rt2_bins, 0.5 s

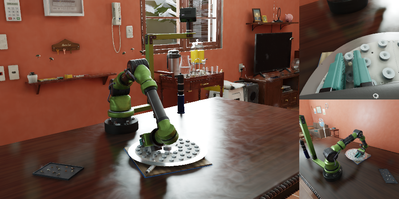R 312 -87 799, -89 20 -41, 22 97 0, 18. Camera 1256 -786 1228, -77 60 -21, 62 79 -3

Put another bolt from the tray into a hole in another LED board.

0 128 128 130 128 128 128 222
